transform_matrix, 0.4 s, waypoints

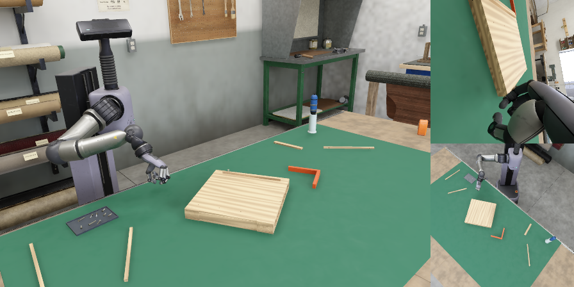R 374 -462 86, -6 -36 -93, 100 -10 -2, 3, tips 15 28 90, 15 51 92, 5 36 62, -8 34 55. Base. Camera 732 -1494 654, -13 92 -37, 99 12 -4
matrix: 0.081 0.995 -0.057 0.374 0.926 -0.097 -0.364 -0.462 -0.368 -0.024 -0.930 0.086; gripper: 0.003; thumb: 0.015 0.028 0.090; index: 0.015 0.051 0.092; middle: 0.005 0.036 0.062; ring: -0.008 0.034 0.055
base: 0.000 0.000 0.000

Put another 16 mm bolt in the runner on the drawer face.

matrix: 0.012 1.000 -0.019 0.233 0.989 -0.015 -0.147 -0.571 -0.148 -0.017 -0.989 0.086; gripper: 0.002; thumb: 0.015 0.029 0.090; middle: 0.005 0.037 0.062; ring: -0.008 0.034 0.056
